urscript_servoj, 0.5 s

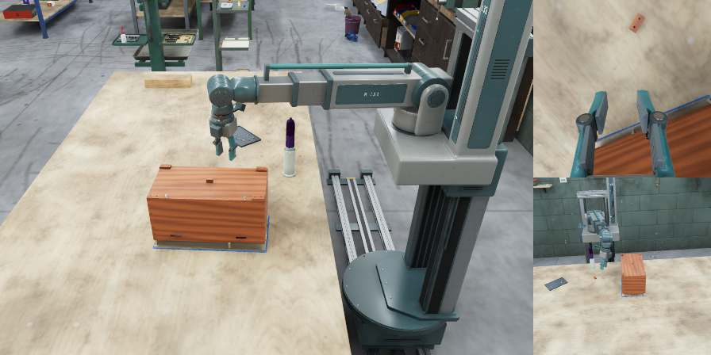R joints -11 93 80 80 -10 -97 -50, 653 76 146, -1 -17 -98, -87 50 -8, 36. Torso joints 605. Base. Camera 527 1374 899, 0 -84 -55, -100 0 0
servoj([-0.1868, 1.6288, 0.080, 0.080, -0.1675, -1.6871, -0.8716])
rq_move(160)
set_torso([0.605])
set_base([0.000, 0.000, 0.0000])

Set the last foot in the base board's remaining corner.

servoj([-0.0717, 1.5249, 0.083, 0.083, -0.1288, -1.8367, -0.4119])
